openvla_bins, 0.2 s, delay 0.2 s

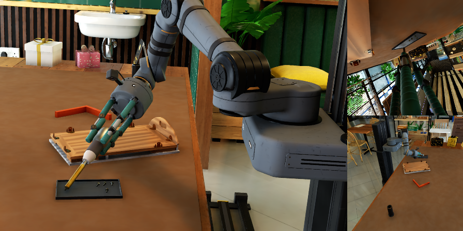R -180 64 1337, -41 65 -64, 90 41 -16, 37. Base. Camera 528, 6 -96 -28

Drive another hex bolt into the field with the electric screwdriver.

128 119 125 128 128 128 39 128 128 128
